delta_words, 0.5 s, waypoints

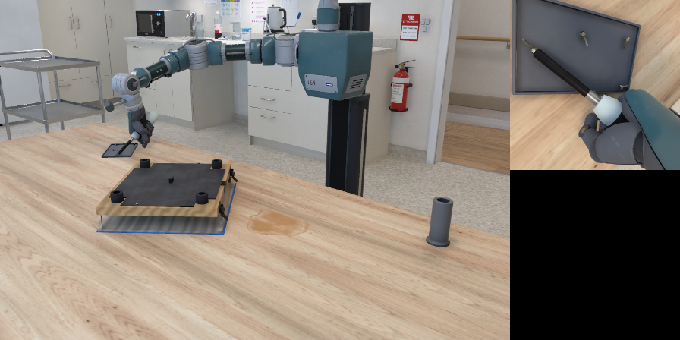R -357 452 1614, 69 71 -14, -55 64 53, 0, tips 35 64 103, 20 38 67, 6 37 67, -9 33 63, -22 32 59. Base. Camera 472, 0 32 95, 100 1 0

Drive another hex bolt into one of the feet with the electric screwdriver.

R right 12 down 1 near 12 cw 8 tipleft 1t499501500i500508490m500508494r498509492l501508489 B500500500
